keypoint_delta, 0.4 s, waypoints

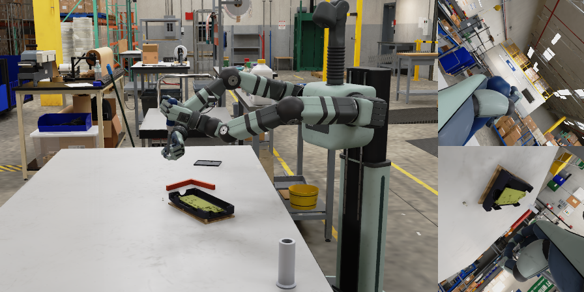R -198 439 1807, -71 30 -64, 70 25 -67, 0, tips 15 35 90, 17 41 91, 5 38 53, -8 36 47. L -197 233 1791, -71 -42 56, 58 10 81, 0, tips 31 -54 86, 16 -29 65, 5 -27 63, -7 -23 59. Base. Camera 589, 0 22 98, 100 1 0

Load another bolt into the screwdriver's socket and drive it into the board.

R509508531499501501499501501t500495500i499508501m500498508r500498507 L526494471498506502497506502t497490494i500493478m500490482r499487481 B500500500
